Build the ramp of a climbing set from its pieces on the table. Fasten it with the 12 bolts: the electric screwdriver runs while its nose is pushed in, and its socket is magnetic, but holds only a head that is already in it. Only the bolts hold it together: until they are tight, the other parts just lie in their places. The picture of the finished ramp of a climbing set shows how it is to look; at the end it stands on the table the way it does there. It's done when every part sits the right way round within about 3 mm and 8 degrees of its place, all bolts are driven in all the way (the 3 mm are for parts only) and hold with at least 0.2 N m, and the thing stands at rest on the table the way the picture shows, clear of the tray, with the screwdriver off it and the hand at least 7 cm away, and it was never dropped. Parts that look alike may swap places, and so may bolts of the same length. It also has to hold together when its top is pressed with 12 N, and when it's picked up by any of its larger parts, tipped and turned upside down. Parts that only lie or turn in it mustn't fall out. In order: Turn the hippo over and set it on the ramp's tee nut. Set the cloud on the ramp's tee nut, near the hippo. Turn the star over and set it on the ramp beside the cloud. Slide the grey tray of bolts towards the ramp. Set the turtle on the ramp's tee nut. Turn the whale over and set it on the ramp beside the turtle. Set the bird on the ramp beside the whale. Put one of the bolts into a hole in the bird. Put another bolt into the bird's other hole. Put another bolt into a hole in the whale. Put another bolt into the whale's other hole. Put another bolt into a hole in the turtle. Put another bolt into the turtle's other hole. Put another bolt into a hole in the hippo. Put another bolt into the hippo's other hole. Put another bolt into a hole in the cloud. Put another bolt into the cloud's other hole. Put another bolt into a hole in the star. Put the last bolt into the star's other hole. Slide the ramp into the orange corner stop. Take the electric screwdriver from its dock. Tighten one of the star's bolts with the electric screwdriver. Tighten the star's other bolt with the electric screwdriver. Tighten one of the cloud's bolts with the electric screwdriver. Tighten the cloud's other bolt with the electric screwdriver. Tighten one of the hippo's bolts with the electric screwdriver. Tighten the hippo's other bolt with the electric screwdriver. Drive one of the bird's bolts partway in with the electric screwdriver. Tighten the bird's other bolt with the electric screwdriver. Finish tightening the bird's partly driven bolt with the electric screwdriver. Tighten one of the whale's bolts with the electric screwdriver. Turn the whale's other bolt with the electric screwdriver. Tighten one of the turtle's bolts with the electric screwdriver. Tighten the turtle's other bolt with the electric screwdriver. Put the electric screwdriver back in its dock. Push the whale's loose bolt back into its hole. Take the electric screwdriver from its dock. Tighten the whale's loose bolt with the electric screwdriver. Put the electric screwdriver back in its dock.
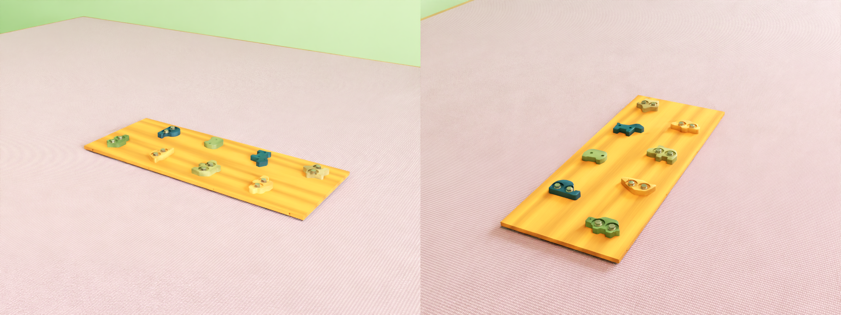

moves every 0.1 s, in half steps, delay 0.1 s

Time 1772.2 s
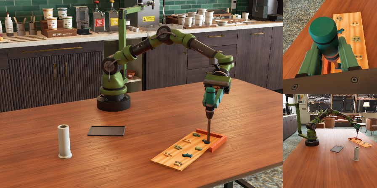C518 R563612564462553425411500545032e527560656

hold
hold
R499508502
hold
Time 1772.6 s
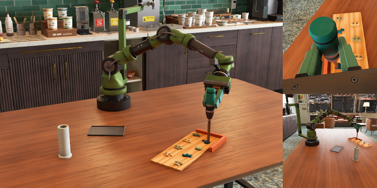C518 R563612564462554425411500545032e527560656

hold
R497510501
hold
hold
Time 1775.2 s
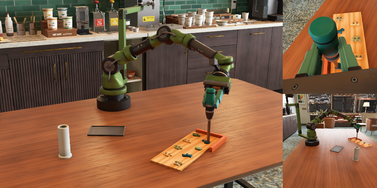C518 R563613564462553424411501545032e527560656

hold
hold
hold
hold
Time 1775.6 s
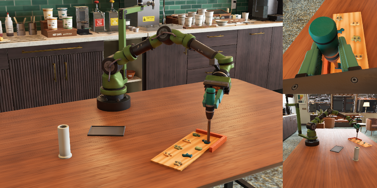C518 R563613564462554425411501545032e527560656

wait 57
R496502498504500497500
R493498492507500495500
R487502480515500487500
R483506471523500485500
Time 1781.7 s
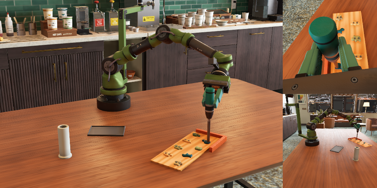C518 R562612563464557426411502545032e526559655

R478510467527500482500
R477512466529500478500
R477514466529500478500
R478518467528500480500
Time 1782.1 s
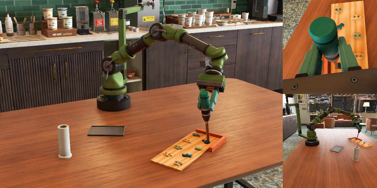C518 R556614555474577442411505546032e517555643

R478522469526500479500
R480520472523500480500
R488508483514500489500
R500496496
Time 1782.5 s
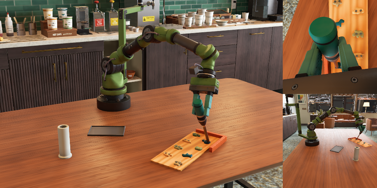C518 R552617549484588456412508547032e512556635

R505482503497500501500
R509472509491500504500
R512464521481500511500
R513462531476500517500
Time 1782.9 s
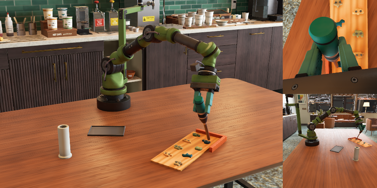C518 R553613551482586452412508547032e512556635

R513470536475500519500
R512480535475502519500
R513488536475500519500
R515492537475500519500
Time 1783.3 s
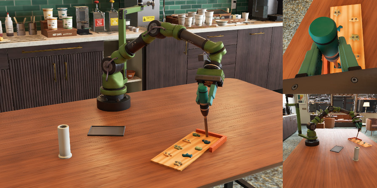C518 R557608559469570435411504546032e519552649

R517496538473500518500
R517498533476500517500
R511498519487500509500
R502500505
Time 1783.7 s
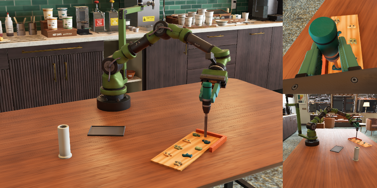C518 R560607566463555425411501545032e524554657

hold
hold
hold
R502500501499500502500
hold
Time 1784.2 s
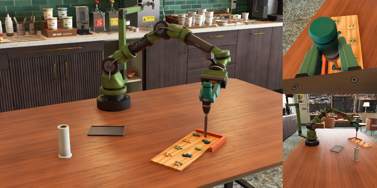C518 R560607566463555425411501545032e524555658

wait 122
R500500500
R499502502
R499506502
R501506503
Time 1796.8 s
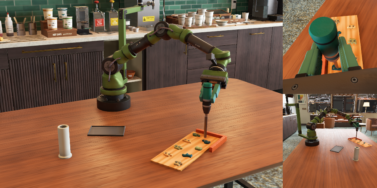C518 R560608566462554425411501545032e525555658

R501508503
R501508503
R500508500
R500506500
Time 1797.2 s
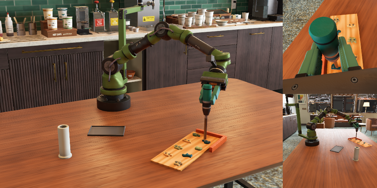C518 R560610566462554425411501545032e525556658

R500504500
R500502500
R500502500
R500504500
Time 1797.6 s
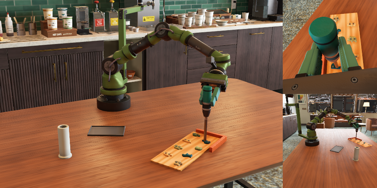C518 R560611566462554425411501545032e525556658

hold
hold
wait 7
R499502502
R497506501
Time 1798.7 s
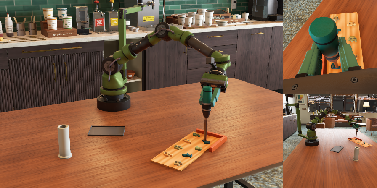C518 R560612566462554425411501545032e525556658

R497508501
R497510501
hold
R499510502
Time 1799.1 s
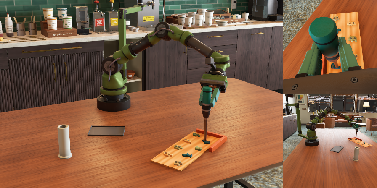C518 R560612567463554424410501544032e525556658

R497510501
hold
R497512501
hold
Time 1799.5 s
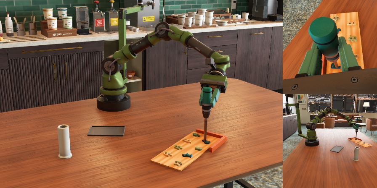C518 R560612567463554424411501545032e525556658

hold
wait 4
Re505506503
hold
hold
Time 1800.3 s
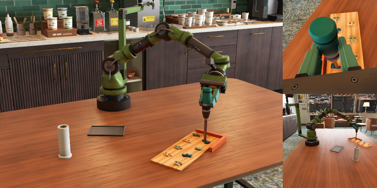C518 R560612567463554424411501545032e526556659

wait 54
R495504497504502497500
R493500492507502495500
R487502480516500490500
R482506473523500485500
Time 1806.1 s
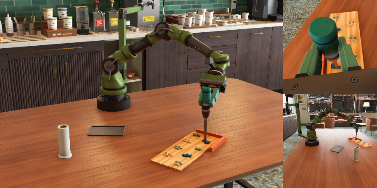C518 R559612565464557427411502546032e523554656

R478512467527500482500
R478514467528500480500
R475516465529500478500
R477518466528500480500
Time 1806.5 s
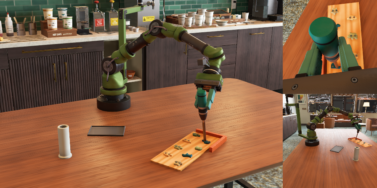C518 R554613558473575440412505547032e516551645

R478522467528500480500
R482522473524500483500
R492510485514500489500
R500496496
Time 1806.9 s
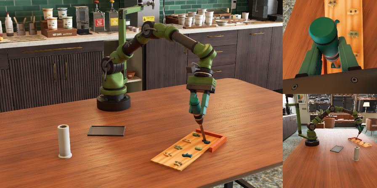C518 R549617551484588456413508548032e510552636

R507486504495500502500
R510478507492500503500
hold
hold
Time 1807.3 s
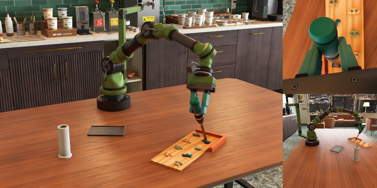C518 R550614552483587454412508548032e511552638

hold
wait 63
R500494500
R500490500
R497484501
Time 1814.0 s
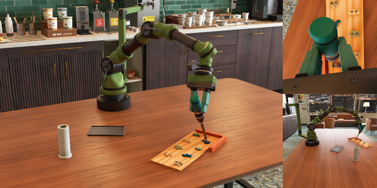C518 R550614552483587454412508548032e511552638

R490478502499502502500
R476470499498506504500
R460464496496508504500
R439462492495512506500
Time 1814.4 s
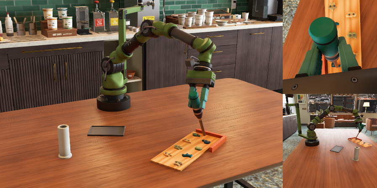C518 R548609552481586453413508549032e510550638

R423466493494514508500
R411468491494518508500
R405468493493520510500
R400468490493520510500
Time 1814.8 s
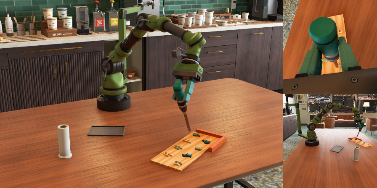C518 R529601550470582452420505559032e503542642

R400470490493520510500
R398472489495520511500
R402472491495520511500
R402472491493520510500
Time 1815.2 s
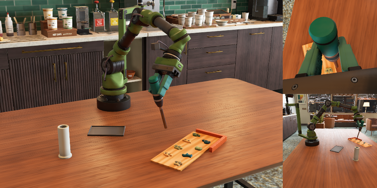C518 R510596548458578453428503569032e499538644

R401474493493520510500
R401476493495520511500
R402476491495520511500
R402476491495522511500
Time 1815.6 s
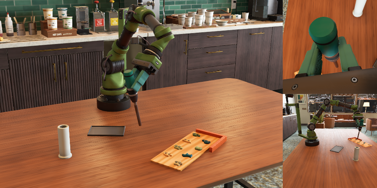C518 R487590547446572457439501579032e494535644

R402474489495522511500
R406476491495520511500
R406478491496520512500
R405480493496520512500
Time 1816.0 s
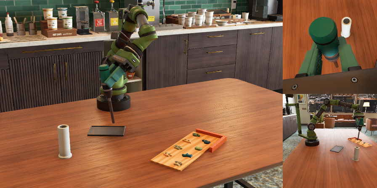C518 R463585545433565465454500589032e491536640

R405482493495520511500
R405484493496520509500
R410486493496520509500
R421488492497516510500
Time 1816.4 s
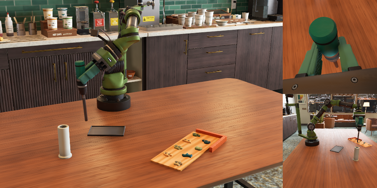C518 R442581543423559475469500595032e488539634

R436490493498512508500
R458494495498510504500
R477498497499506502500
R490500497
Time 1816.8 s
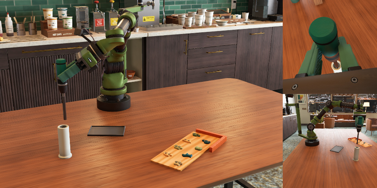C518 R431580542419555481477500597032e486541630

R496500498499500502500
hold
hold
hold
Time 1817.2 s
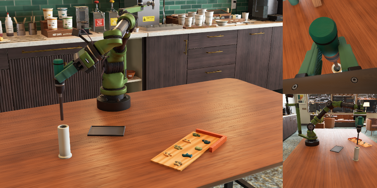C518 R429580542418555481478500598032e485542629

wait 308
R500500500
R500510500
R499522497
R499524497
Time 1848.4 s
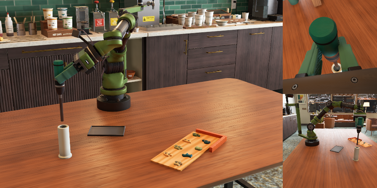C518 R429583541418555481478500598032e486542629

R500522500
R500528500
R501534498
R500542500501500498500
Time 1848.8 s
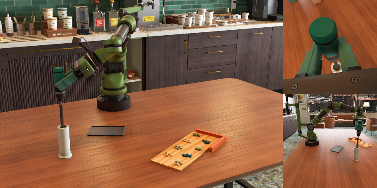C518 R429589541418555481478500598032e486543628

R502548501
R500550500
R500552500
R500552500
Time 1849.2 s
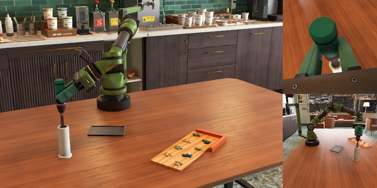C518 R429599541419555481478500597032e487545626

R502552501
R502546501
R500536500
R500526500
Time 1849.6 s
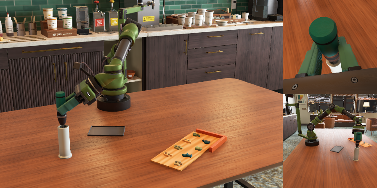C518 R429610541419555481478500597032e489550623

R500518500
R502512501
R500506500
R499504502
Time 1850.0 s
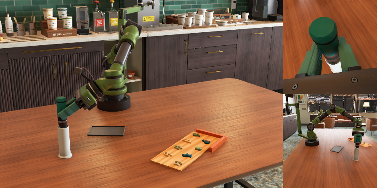C518 R429613541419555481478500597032e489551622

R497504501500500500527
hold
hold
hold
hold
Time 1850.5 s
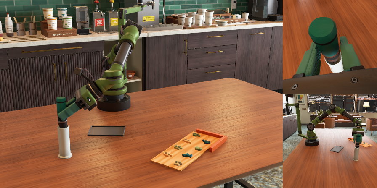C518 R429614541419555481478500597044e489551622

hold
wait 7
R502500501
R505498503
R510494503
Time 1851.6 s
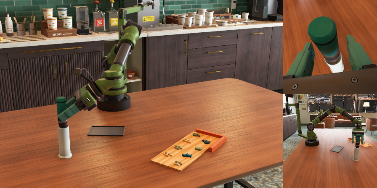C518 R429614541419555481478500597059e490550623

R516488504
R521482506
R530476508
R538468510
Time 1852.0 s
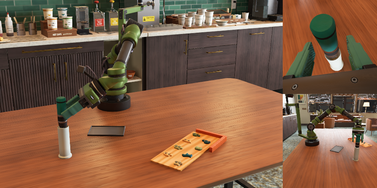C518 R433611542419555481478500597059e491549625

R542462510
R545456509
R545452509
R542452510
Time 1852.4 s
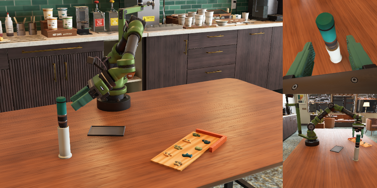C518 R443602544419555481477500597059e494545630

R537456507
R530466508
R520478505
R512488504
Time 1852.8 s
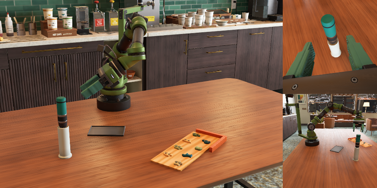C518 R450593546419555481477500597059e495543633

hold
hold
hold
hold
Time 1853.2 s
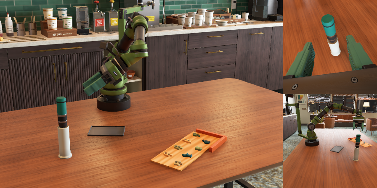C518 R451592546419555481477500597059e496543634

hold
hold
hold
hold
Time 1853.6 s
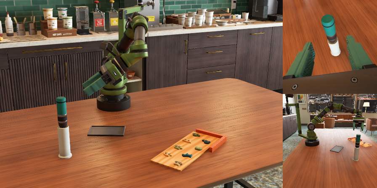C518 R451592546419555481478500597059e496543634

hold
hold
hold
hold
